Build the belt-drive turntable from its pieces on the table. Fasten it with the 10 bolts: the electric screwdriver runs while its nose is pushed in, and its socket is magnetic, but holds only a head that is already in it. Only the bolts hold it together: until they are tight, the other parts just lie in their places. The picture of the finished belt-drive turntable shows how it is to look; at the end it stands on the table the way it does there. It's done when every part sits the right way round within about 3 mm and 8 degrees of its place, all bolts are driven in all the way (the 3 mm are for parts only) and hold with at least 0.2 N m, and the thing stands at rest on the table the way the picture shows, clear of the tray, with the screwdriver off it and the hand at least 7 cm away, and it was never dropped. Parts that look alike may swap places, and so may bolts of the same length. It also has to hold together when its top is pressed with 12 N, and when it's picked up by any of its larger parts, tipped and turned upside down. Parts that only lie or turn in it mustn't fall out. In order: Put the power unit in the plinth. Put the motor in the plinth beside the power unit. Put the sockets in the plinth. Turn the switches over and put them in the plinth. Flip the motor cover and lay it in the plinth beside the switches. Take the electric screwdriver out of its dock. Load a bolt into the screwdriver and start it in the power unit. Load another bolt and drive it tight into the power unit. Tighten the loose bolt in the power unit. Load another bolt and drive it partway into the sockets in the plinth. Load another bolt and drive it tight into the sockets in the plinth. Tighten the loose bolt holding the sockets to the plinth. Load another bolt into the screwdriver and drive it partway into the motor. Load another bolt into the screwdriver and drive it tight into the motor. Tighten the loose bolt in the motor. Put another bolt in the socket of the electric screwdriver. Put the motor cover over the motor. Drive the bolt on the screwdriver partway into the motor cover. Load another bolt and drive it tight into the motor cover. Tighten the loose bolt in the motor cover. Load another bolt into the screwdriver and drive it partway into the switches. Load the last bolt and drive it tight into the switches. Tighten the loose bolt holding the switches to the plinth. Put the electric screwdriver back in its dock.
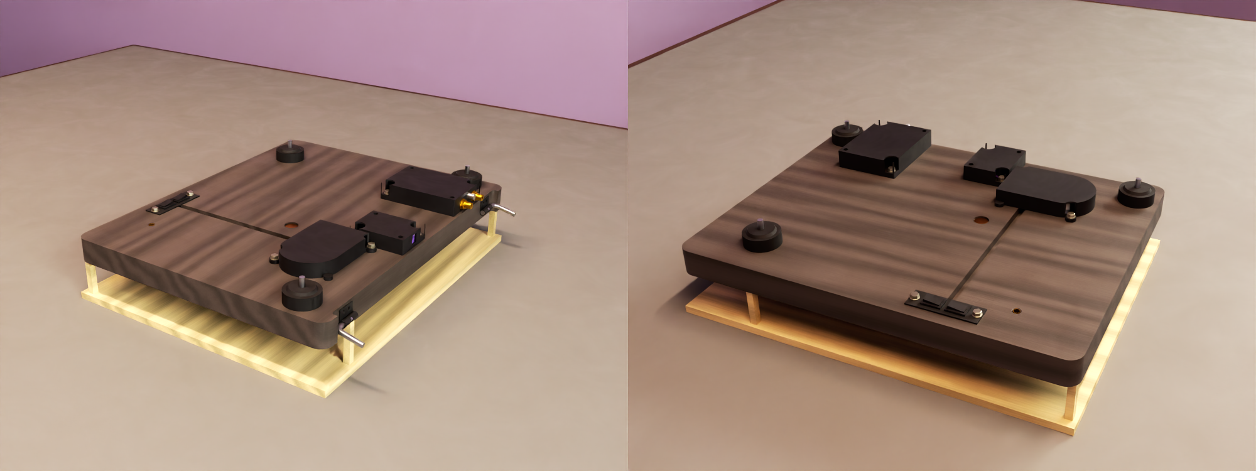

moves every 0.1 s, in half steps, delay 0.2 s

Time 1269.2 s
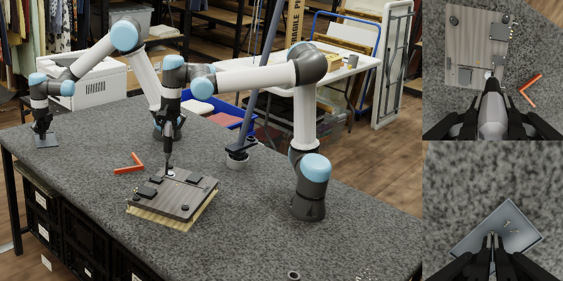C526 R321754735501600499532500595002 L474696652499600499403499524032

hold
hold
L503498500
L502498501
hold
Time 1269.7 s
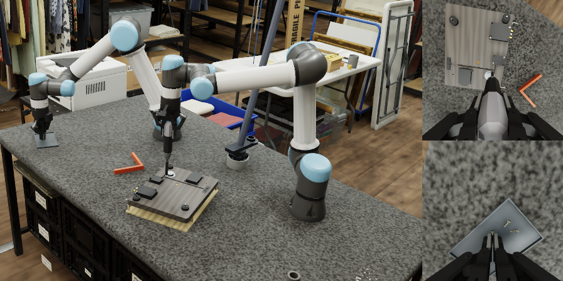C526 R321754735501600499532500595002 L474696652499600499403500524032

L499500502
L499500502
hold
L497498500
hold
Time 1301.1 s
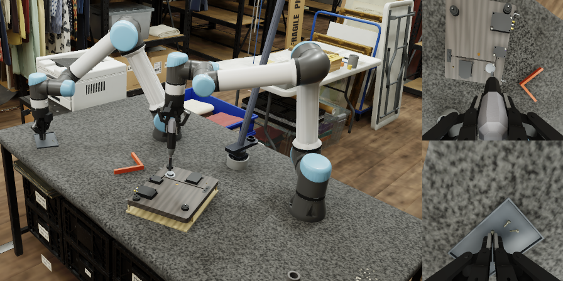C526 R321754735501600499532500595002 L477696660499600499403499523032

L503500497
L504500498
hold
L502500501
L500500503
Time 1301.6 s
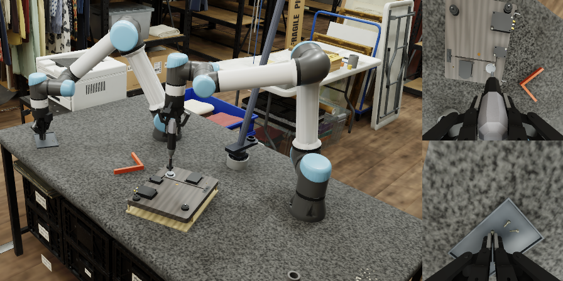C526 R321754735501600499532500595002 L477696659499600499403499523032

hold
L497500503
hold
L498500499
L500498497
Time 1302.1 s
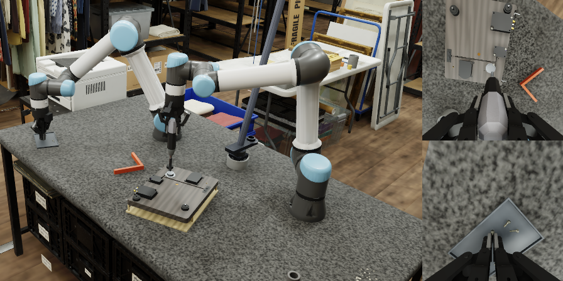C526 R321754735501600499532500595002 L477696660499600499403499523032

hold
hold
hold
hold
hold
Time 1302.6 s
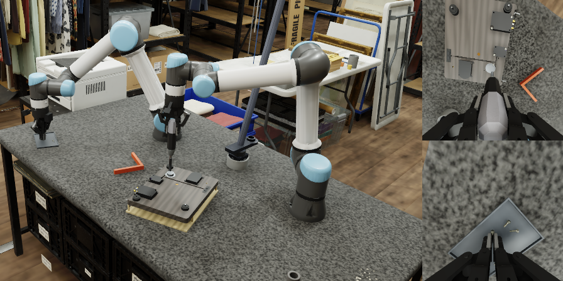C526 R321754735501600499532500595002 L477696660499600499403499523032

hold
hold
hold
hold
hold
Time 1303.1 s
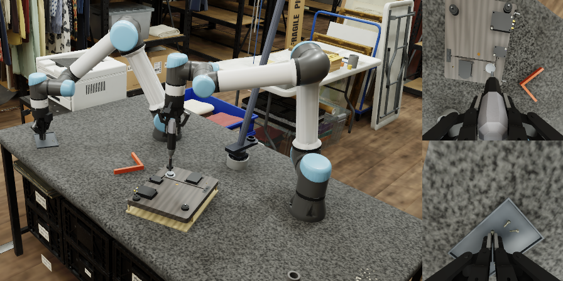C526 R321754735501600499532500595002 L477696660499600499403499523032

hold
hold
hold
hold
hold
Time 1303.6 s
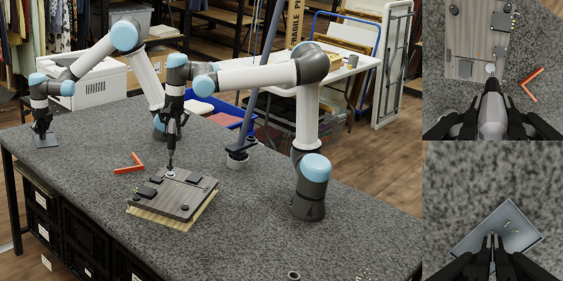C526 R321754735501600499532500595002 L477696660499600499403499523032

L500502500
L498506499
L498512499
L498512499
L501508498
hold
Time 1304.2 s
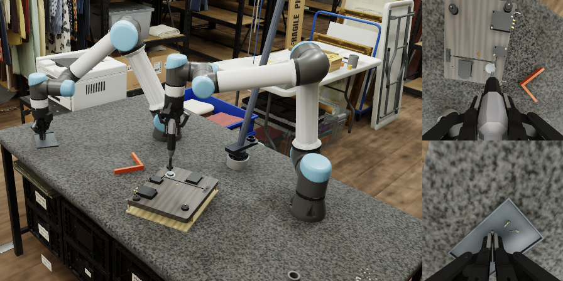C526 R321754735501600499532500595002 L477697660499600500403499523032

hold
hold
L500508503
hold
hold
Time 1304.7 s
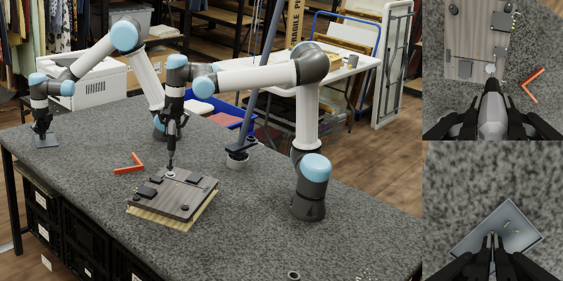C526 R321754735501600499532500595002 L477697660499600499403499523032

L500508500
hold
hold
hold
L500508500
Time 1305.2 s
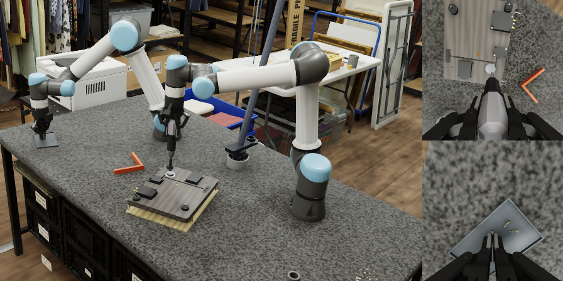C526 R321754735501600499532500595002 L477698660499600499403499523032

L500510500
L500510500
L500510500
hold
hold
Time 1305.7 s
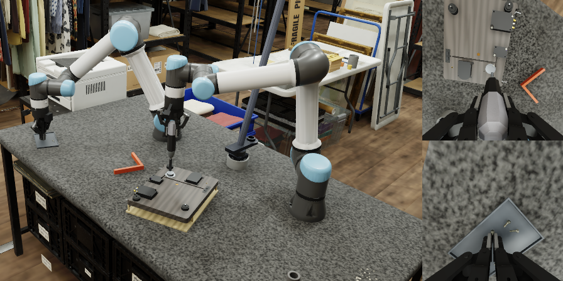C526 R321754735501600499532500595002 L477698660499600499403500523032

hold
hold
hold
hold
L500508500
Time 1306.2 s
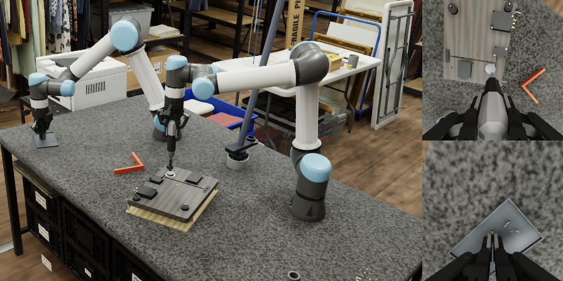C526 R321754735501600499532500595002 L477698660499600499403500523032

hold
L500508500
hold
hold
hold
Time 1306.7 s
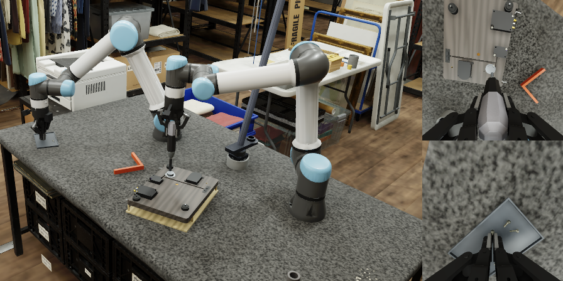C526 R321754735501600499532500595002 L477698660499600499403500523032

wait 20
R501500498 L500506500
R501498498 L502502501
R500494500 L500494500
R499488502 L501484498
R504482498498502499500 L501474496
R514480493500508497500 L500458494
R527482484501516493500 L499450486
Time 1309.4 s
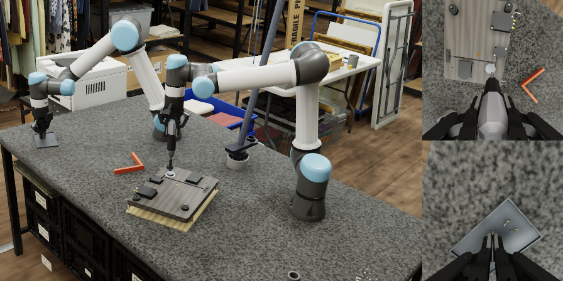C526 R321753735501600499532500595002 L477697660499600499403500523032

R541484475501524487500 L500444476
R559486464500532484500 L499438465
R572488454502542480500 L498434453
R580490448503546479500 L498436451
R584492446503548476500 L500444455
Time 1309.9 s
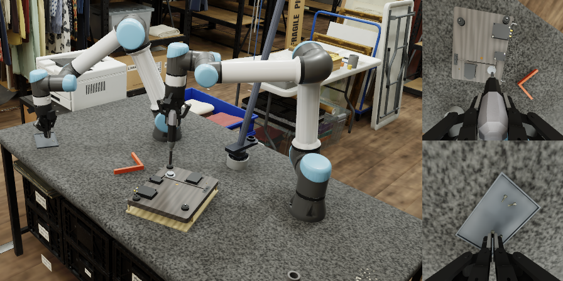C526 R331748730509600498549497587002 L477684654499600499403499523032

R586490448504548474500 L499458465
R585490449507548474500 L498472475
R587488446510548474500 L499486486
R587486446511548472500 L500496494
R586484445514546472500 L501500498
